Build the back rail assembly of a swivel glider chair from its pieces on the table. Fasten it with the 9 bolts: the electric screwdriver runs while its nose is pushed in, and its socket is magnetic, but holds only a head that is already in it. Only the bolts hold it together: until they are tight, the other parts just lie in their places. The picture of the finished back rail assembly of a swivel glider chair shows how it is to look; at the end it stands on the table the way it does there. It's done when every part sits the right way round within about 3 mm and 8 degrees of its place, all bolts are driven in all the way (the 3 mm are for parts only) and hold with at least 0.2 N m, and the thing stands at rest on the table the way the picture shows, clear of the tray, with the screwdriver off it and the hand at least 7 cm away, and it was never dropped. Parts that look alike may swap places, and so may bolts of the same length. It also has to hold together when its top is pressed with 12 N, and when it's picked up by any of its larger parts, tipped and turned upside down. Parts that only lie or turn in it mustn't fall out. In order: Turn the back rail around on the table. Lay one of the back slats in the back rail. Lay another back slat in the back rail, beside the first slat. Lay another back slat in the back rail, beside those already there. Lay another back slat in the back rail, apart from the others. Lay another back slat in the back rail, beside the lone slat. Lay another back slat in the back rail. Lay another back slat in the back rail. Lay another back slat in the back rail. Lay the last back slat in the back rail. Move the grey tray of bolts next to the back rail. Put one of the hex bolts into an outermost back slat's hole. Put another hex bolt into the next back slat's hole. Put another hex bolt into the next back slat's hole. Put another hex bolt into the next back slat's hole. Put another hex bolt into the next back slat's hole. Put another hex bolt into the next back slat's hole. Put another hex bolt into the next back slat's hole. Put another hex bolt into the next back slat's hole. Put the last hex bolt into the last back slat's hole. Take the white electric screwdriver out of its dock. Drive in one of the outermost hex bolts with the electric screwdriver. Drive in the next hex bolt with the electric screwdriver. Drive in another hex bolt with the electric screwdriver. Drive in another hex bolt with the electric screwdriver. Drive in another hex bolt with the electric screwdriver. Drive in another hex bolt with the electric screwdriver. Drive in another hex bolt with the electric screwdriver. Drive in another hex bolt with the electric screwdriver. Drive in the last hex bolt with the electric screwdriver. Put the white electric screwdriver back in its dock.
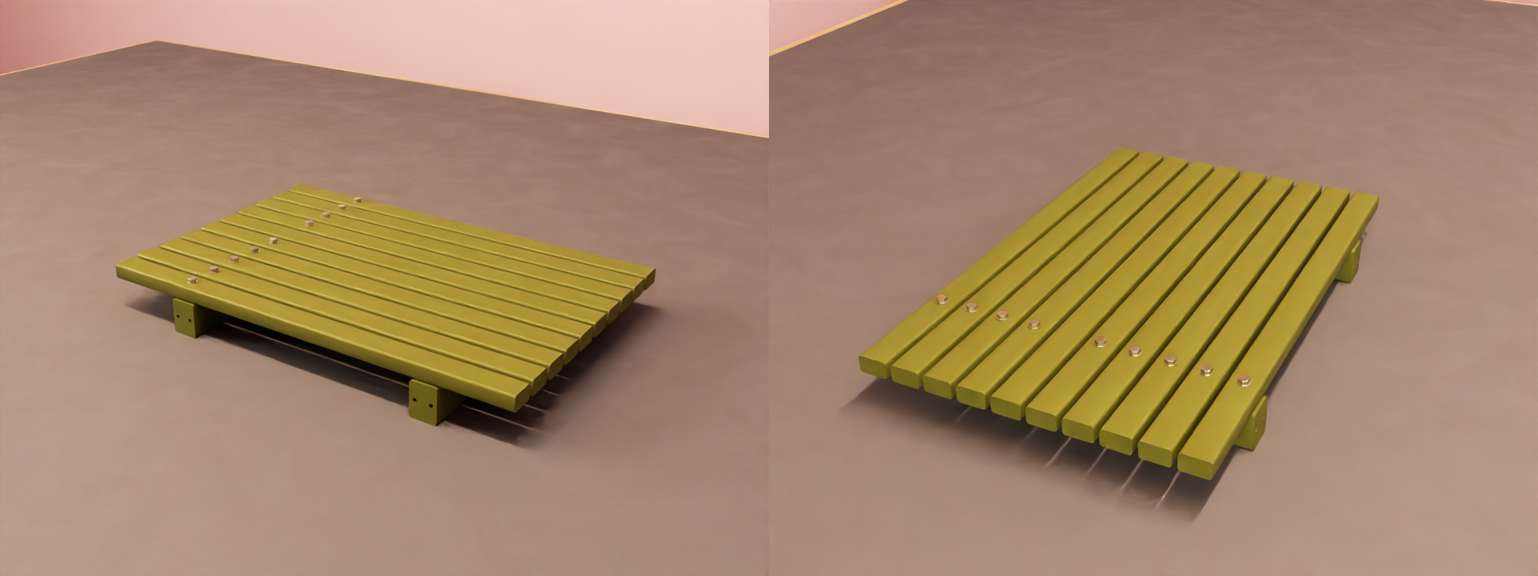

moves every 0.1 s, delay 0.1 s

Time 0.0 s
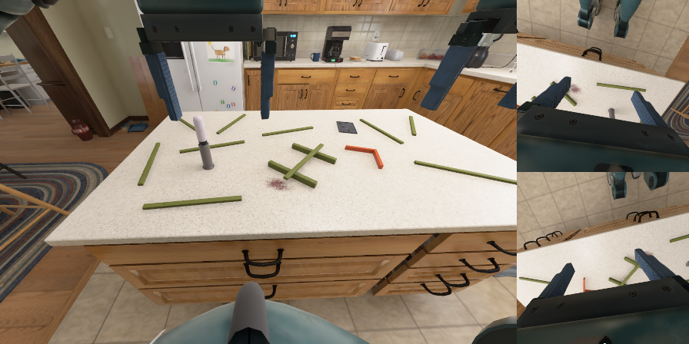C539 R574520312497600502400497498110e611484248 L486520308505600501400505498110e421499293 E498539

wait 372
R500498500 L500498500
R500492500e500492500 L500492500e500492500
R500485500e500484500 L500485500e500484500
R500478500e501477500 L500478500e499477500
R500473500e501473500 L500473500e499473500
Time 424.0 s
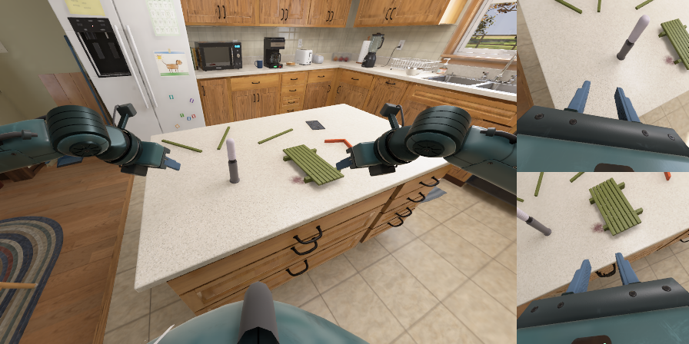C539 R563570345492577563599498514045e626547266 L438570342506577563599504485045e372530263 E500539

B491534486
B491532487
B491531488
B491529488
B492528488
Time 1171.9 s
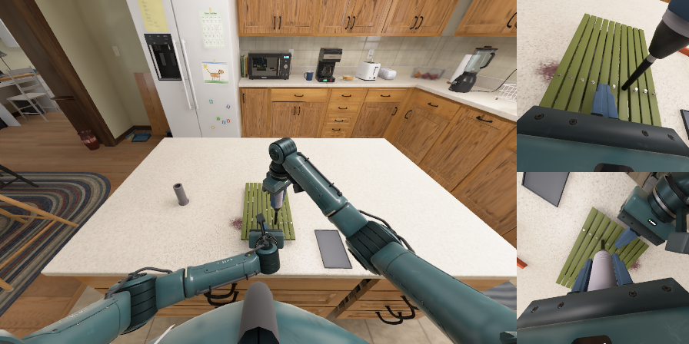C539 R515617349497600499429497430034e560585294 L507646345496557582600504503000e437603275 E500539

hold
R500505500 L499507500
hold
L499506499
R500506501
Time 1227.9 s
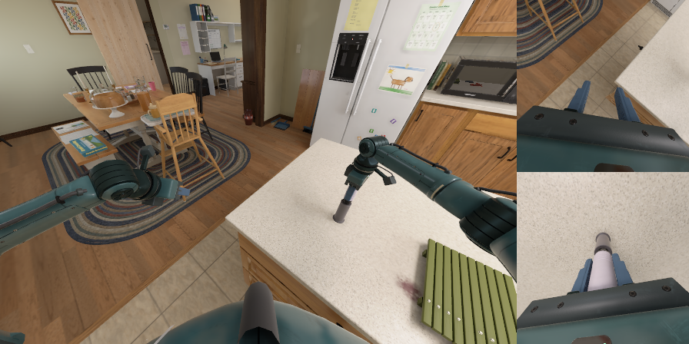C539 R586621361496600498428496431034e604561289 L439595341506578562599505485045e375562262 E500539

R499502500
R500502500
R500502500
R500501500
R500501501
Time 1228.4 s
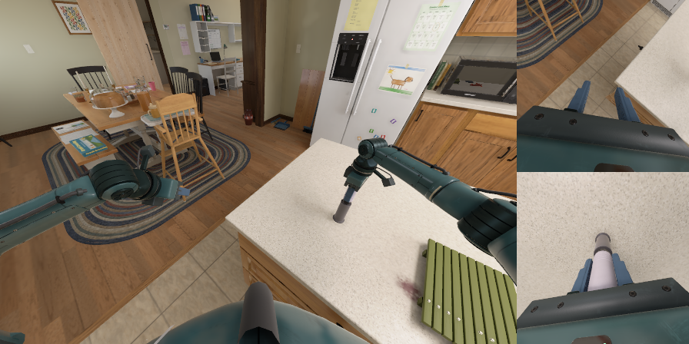C539 R586623361496600498428496430034e604562289 L439595341506578562599505485045e375562262 E500539

hold
R500499500
hold
hold
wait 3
R500499500500500500528
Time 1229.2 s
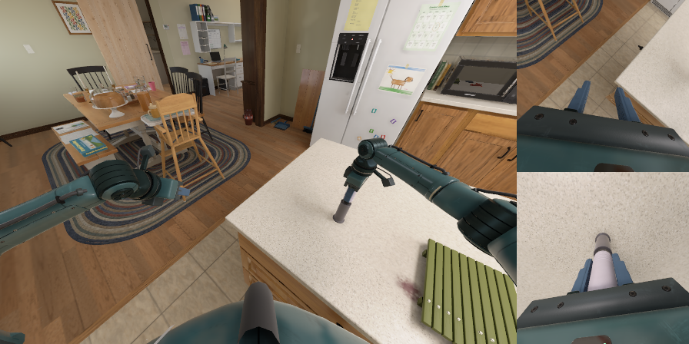C539 R586623361496600498428496431034e604562289 L439595341506578562599505485045e375562262 E500539

R501500500
hold
R500501500
hold
hold
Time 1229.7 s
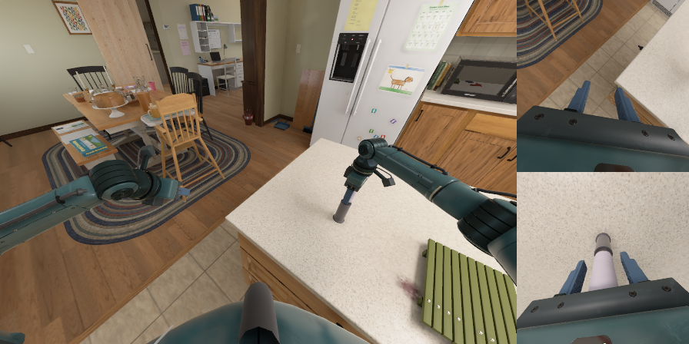C539 R586623361496600498428496431062e604562289 L439595341506578562599505485045e375562262 E500539

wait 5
R500495500
R500489500
R500479501
R500471501
R501466500
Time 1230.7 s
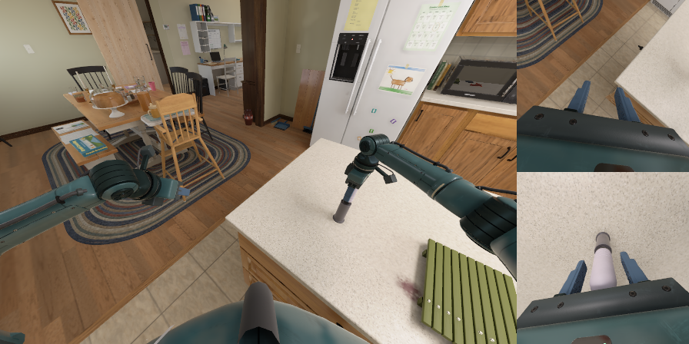C539 R586618361496600498428496430062e604560289 L439595341506578562599505485045e375562262 E500539

R501464500
R500463500
R500462500
R500464500
R499466501
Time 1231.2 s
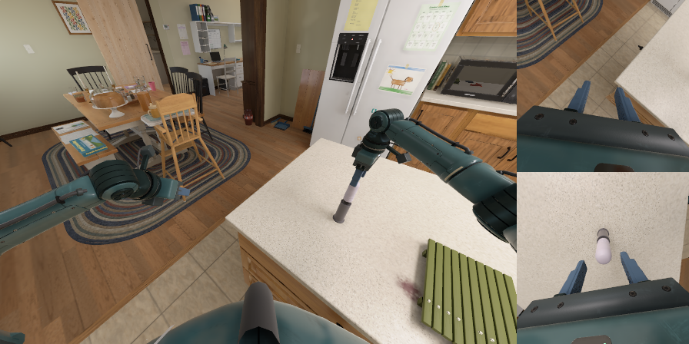C539 R586599361497600499428496430062e606553290 L439595341506578562599505485045e375562262 E500539

R499472501
R500480500
R500489499
hold
hold
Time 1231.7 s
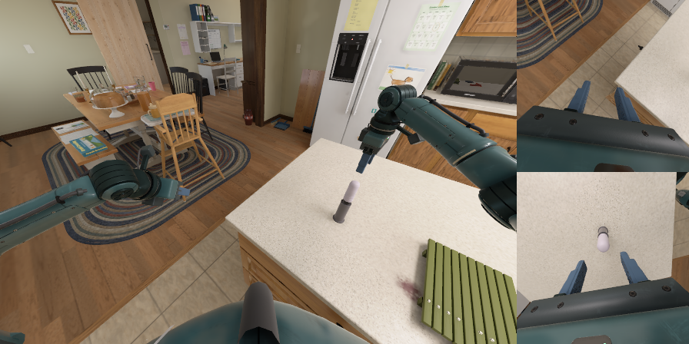C539 R586586361496600498428496431062e605547292 L439595341506578562599505485045e375562262 E500539

hold
hold
hold
hold
hold
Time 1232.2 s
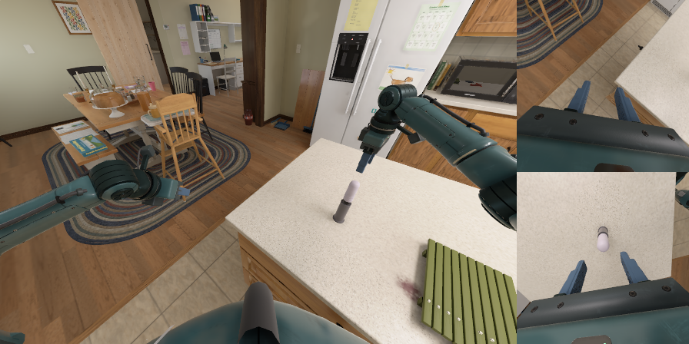C539 R586585361496600498428496431062e605547292 L439595341506578562599505485045e375562262 E500539

hold
hold
hold
hold
hold
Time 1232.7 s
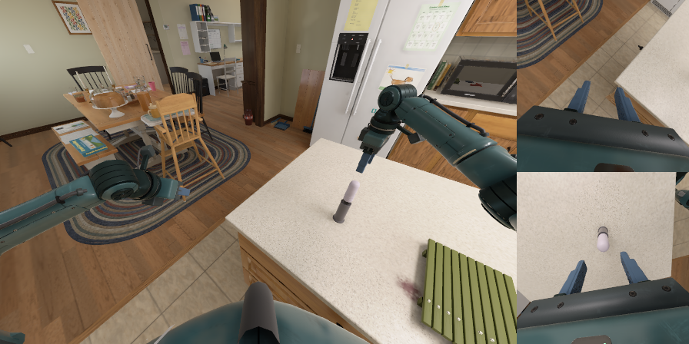C539 R586585361496600498428496431062e605547292 L439595341506578562599505485045e375562262 E500539

done
